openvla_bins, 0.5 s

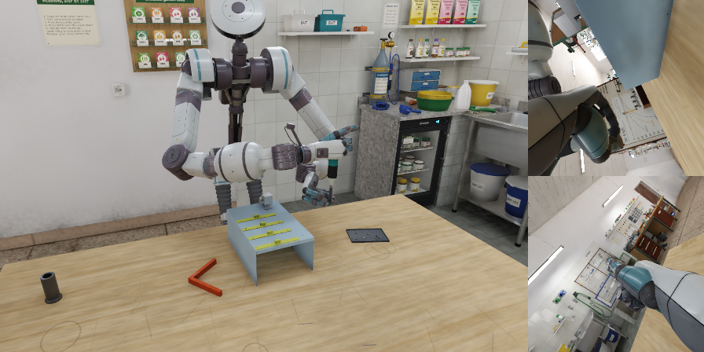R 295 -130 1290, 61 -31 73, 79 20 -58, 0, tips 85 117 98, 32 52 86, 7 52 86. L 245 97 1304, 69 36 -63, 70 -12 70, 0, tips 27 -50 133, 29 -64 135, 9 -55 81. Base. Camera 752, -1 -93 -37

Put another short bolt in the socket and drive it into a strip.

128 126 127 128 128 128 0 128 128 128 128 128 128 128 128 128 128 128 128 128 128 128 0 128 128 128 128 128 128 128 128 128 128 128 128
